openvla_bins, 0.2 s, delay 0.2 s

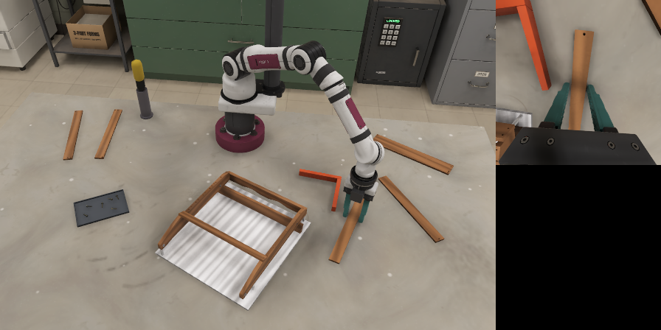R 304 145 1275, 0 73 69, 89 31 -33, 35. Camera 997, 0 -72 -69

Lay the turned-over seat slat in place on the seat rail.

128 123 124 128 128 128 1
